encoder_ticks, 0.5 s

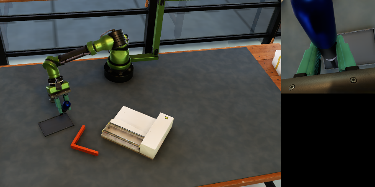R joints 9 52 -69 99 49 97 31, 344 -322 107, 44 17 -88, 33 -94 -1, 30. Camera 1477 -307 1243, -70 21 -68, 23 97 7
2152,2635,1267,3176,2601,3153,2402,30

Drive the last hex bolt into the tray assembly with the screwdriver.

2100,2806,1145,3031,2603,3155,2801,0
